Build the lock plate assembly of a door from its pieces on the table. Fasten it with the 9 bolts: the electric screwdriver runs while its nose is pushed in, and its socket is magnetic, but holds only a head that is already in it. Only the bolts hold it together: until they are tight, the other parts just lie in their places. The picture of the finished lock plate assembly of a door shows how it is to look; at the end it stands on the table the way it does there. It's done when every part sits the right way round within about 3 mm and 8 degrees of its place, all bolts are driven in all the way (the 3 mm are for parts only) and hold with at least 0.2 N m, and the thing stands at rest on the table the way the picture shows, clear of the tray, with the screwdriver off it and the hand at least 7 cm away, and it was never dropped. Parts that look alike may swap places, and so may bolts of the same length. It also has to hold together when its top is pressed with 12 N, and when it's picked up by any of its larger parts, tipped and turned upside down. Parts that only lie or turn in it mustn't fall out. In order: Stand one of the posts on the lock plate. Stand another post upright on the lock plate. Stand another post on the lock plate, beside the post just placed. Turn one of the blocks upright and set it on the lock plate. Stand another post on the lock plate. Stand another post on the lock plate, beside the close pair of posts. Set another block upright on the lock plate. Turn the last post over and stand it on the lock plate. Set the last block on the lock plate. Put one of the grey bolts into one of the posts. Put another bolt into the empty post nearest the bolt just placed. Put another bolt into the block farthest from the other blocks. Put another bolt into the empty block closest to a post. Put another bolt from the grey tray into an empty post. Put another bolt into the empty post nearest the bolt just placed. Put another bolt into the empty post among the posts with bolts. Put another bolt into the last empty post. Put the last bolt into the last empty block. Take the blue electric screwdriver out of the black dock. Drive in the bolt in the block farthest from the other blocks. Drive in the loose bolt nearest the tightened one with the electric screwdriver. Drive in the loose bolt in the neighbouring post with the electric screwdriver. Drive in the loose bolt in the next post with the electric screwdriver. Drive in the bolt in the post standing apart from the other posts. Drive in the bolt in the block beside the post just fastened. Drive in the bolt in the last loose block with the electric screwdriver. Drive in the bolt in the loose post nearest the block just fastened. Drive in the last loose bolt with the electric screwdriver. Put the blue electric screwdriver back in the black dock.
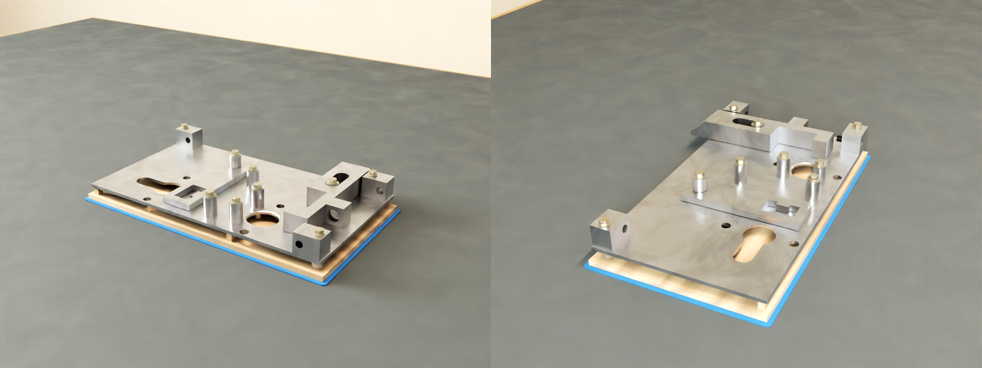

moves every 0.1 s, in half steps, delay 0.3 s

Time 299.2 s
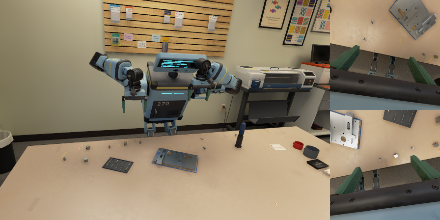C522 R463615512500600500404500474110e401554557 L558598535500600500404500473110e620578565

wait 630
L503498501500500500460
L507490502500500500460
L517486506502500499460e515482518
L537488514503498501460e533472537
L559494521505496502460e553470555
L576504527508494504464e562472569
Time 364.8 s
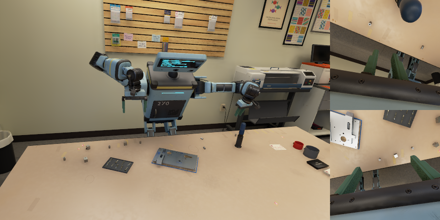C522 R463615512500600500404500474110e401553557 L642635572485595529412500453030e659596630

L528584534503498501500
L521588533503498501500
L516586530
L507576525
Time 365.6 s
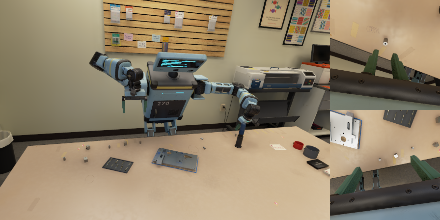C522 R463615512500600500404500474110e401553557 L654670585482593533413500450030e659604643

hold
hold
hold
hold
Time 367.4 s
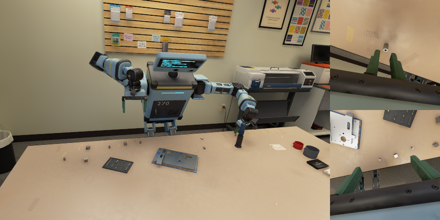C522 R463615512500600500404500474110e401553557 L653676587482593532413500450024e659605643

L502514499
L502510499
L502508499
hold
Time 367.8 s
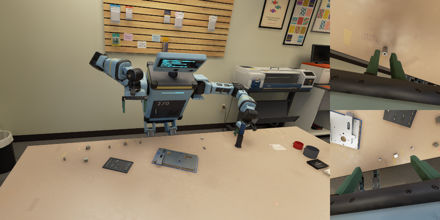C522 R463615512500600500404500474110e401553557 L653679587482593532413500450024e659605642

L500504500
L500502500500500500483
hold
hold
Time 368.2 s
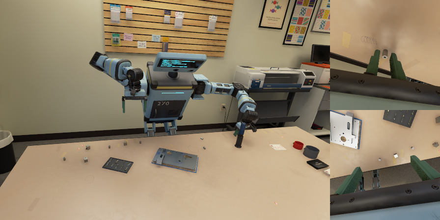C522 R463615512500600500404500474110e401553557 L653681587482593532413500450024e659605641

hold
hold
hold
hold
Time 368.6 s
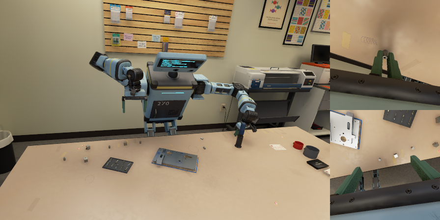C522 R463615512500600500404500474110e401553557 L653681587482593532413500450011e659605641

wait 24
L500496500
L500488500
L495476504
L486462514
L472450521
L454438519500496500500
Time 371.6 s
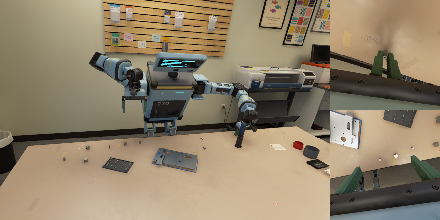C522 R463615512500600500404500474110e401553557 L653680587482593532413500450011e659605642

L437432509501494502500
L423438495500492504500
L416448480500490504500
L415460466499486503500
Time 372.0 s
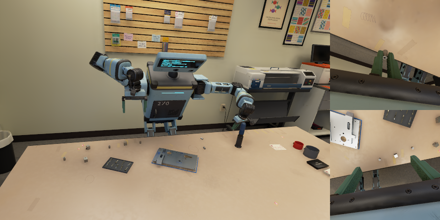C522 R463615512500600500404500474110e401553557 L646668590482593531414501448011e658604648

L414470453498484505500
L413478445498484505500e508490437
Re500504500 L414484441498484505500
L418490435495484504500e502486425
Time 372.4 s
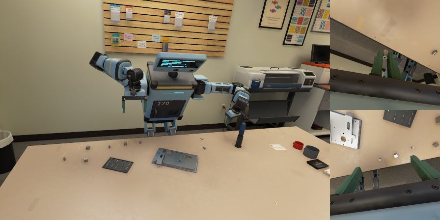C522 R463615512500600500404500474110e401553557 L628657585477593528419498441011e658603645

Re500506500 L419496432495482504500
L421496427495482504500e494480415
L423502426498482505500
L425496419493482505500
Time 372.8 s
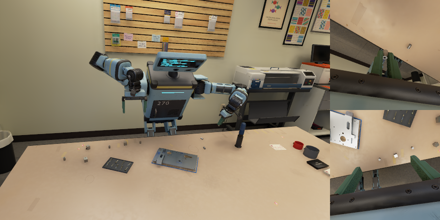C522 R463614512500600500404500474110e401553557 L609654572471593523427494432011e659602630

L424504422495484504500e478494414
L424506424494484502500
L427508425494482502500
L427510425495482504500e465498423
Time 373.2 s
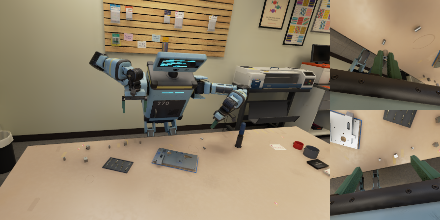C522 R463615512500600500404500474110e401553557 L593654556466593517436490423011e657599611

L429512424495482504500
L430512422494484502500
L432516421494484502500
L431520425493484503500e449506434
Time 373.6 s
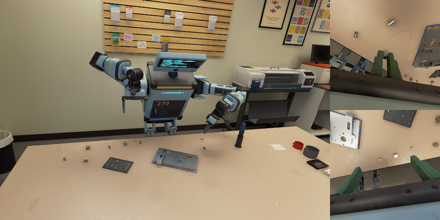C522 R463614512500600500404500474110e401553557 L576656539462592510447487416011e650598593

L434524427493484503500
L437520423494484502500
L437518419494484502500
L439522416494484500500e432510444
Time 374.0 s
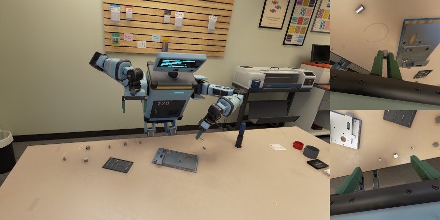C522 R463615512500600500404500474110e401553557 L561659523460592502457483411011e639599577

L439528418494484500500
L443534421494486500500
L447538428496488501500
L455536438496492501500
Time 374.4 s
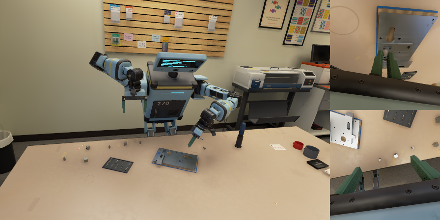C522 R463614512500600500404500474110e401553557 L547663506460591494468480407011e626602565

L466534451496494500500
L481528467497496499500
L492520484
L497510493e494500496
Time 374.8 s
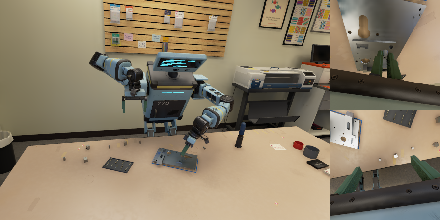C522 R463615512500600500404500474110e401553557 L536671492459591489475478406011e610607556

hold
hold
hold
hold
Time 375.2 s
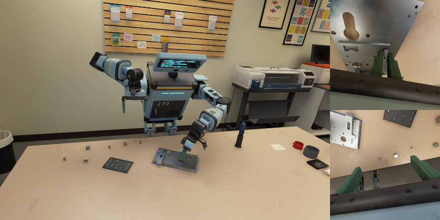C522 R463615512500600500404500474110e401554557 L534675489460591488476477406011e605610553

hold
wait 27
L500502500501500502500
L502506499503500503500
L502506499
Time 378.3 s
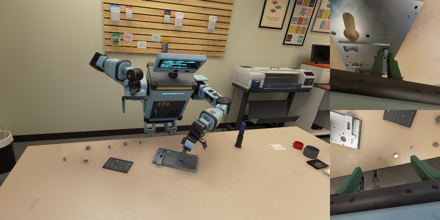C522 R463615512500600500404500474110e401554557 L534674489460591488476477406011e605609553

L499504498
L497504499
hold
L499504503
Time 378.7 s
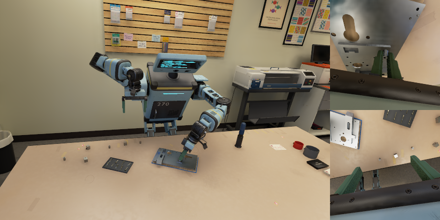C522 R463615512500600500404500474110e401554557 L534675489459590490477478405011e605611553

hold
L499504503
L501504502
L501504502506500498500
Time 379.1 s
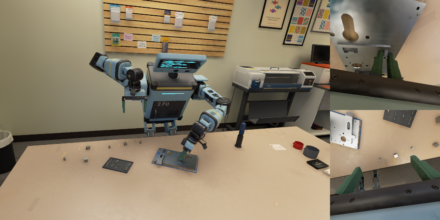C522 R463615512500600500404500474110e401554557 L534676489459590489477478405011e605611553

L499504503510500498500
L498502501514500497500
L500504500518500496500
L499504498519500495500
L501504497518502496500
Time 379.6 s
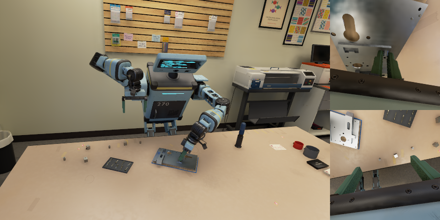C522 R463615512500600500404500474110e401554557 L534676489459591492477481405011e603611553

L499502498516502496500
L499502498511500496500
L500502500506498498500
L500502500
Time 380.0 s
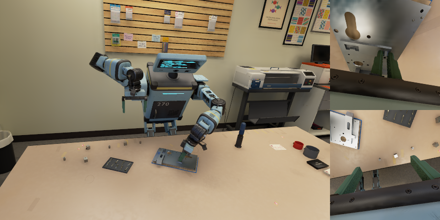C522 R462615512500600500404500474110e401554557 L534677488462592505476495403011e595613550

L498502501500500500500
hold
hold
hold
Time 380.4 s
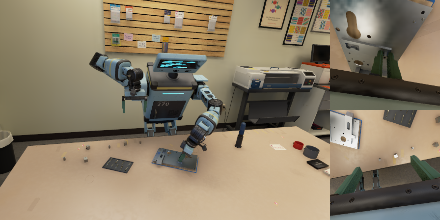C522 R463615512500600500404500474110e401554557 L534677488464593510476501403011e591613550

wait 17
L500502500500500500514
L500502500500500500506
hold
hold
L500498500
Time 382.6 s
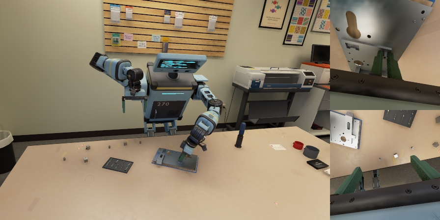C522 R463615512500600500404500474110e401554557 L534677488464593510476501403018e591613550

L499488498
L501476502500502500500
L511466513498508494500
L527464526496514484513e532458505
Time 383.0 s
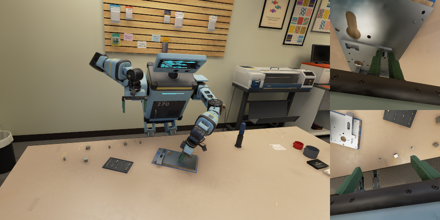C522 R463615512500600500404500474110e401554557 L534677488464593510476501403017e591613550

L543470541490526474500
L552478553487536466500
L560488557484540463500
L562492558480542463500e550442520
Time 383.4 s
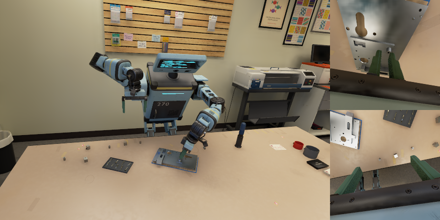C522 R463615512500600500404500474110e401554557 L537671491469595510471501404017e594608550

Re500498500 L563498560477544466500
L561500560475542467500e549450528
L559496555472542470500
L559512559470542471500
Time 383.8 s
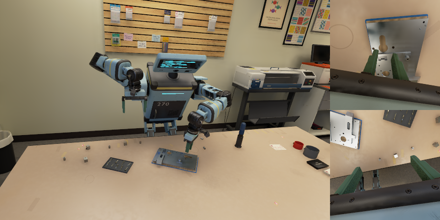C522 R463615512500600500404500474110e401555557 L549668503497600502445500417030e605596553

L560506557467542474500
L562514562466542477500
L564520561464542479500e559494542
L559524559467538485500
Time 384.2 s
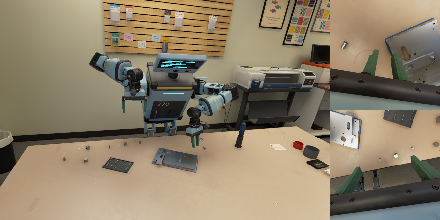C522 R463615512500600500404500474110e401554557 L562668515517596477421499438030e616587560

L546528549472530489500e566546546
Re500506500 L534532539480522493500e562572545
L521526522490512495500e542560533
L510518509496504500500
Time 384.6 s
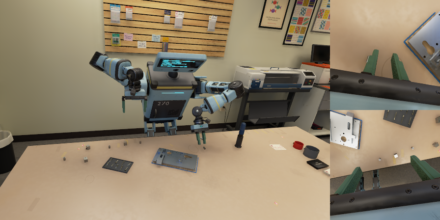C522 R463614512500600500404500474110e401553557 L575672528519583448406500465030e629585570

hold
L502504499
hold
L500500500
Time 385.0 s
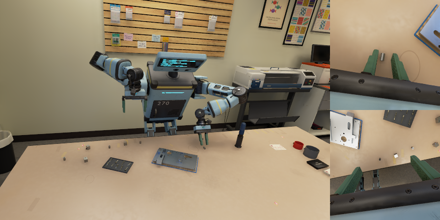C522 R463614512500600500404500474110e401553557 L580677534515577439403500475030e639597577

hold
hold
hold
hold
hold
